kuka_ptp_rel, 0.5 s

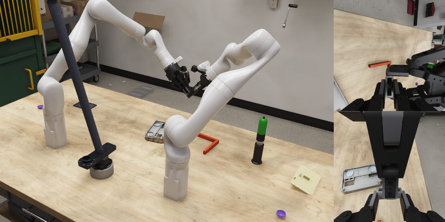R joints -35 48 -60 93 2 49 77, 540 -137 212, 0 65 -76, 100 0 0, 36. L joints 20 40 -7 84 -51 49 9, 542 -102 220, -1 -71 -71, 0 -71 71, 12. Camera -912 -861 917, 77 46 -45, 52 -85 2

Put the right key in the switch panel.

R: GRIP(54.7)
L: PTP_REL {A1 -0.02, A2 0.02, A3 -0.03, A4 0.01, A5 -0.03, A6 -0.02, A7 0.05}
L: GRIP(6.8)
